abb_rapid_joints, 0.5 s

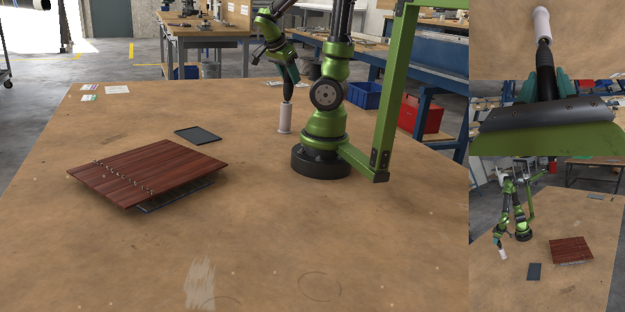R joints 38 -6 -28 130 -60 75 93, -8 -291 188, -50 -18 -85, 34 -94 0, 39. Camera 472 911 459, -22 -89 -40, -97 23 2
MoveAbsJ [38.2,-5.7,-28.5,129.7,-60.5,75.2,93.0], vmax, fine, tool0;
g_MoveTo 38.5;

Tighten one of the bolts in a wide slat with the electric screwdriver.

MoveAbsJ [36.6,-13.4,-23.4,119.0,-66.4,94.7,75.4], vmax, fine, tool0;
g_MoveTo 0.3;
